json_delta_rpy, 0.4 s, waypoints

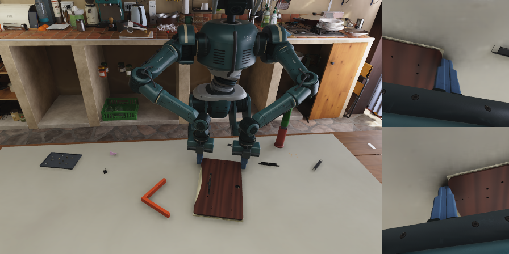R 400 -173 776, 0 -1 -100, 25 97 -1, 0. L 446 18 776, 0 3 -100, 23 97 3, 0. Base. Camera 1274 -316 1543, -83 10 -55, 10 99 2

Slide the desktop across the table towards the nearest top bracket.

{"right": {"position": {"x": -13.1, "y": 6.5, "z": 1.0}, "rotation": {"roll": 1.3, "pitch": -0.4, "yaw": 0.3}}, "left": {"position": {"x": -16.7, "y": -11.6, "z": 1.0}, "rotation": {"roll": -1.6, "pitch": 0.2, "yaw": -0.4}}, "base": {"forward": -0.7, "left": -0.3, "turn_left": 0.0}}
